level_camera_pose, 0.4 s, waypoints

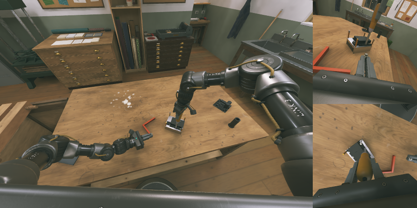R 155 586 414, -1 100 1, -70 0 -72, 34. L -40 693 321, 87 23 44, 47 -10 -88, 4. Base. Camera 800, 0 75 66, 100 0 0
R539647354499600501430500428034 L490673330587523544547490412004 B500500500

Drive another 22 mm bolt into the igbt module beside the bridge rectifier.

R539648354499600501430500428000 L499672332589515543544500410000
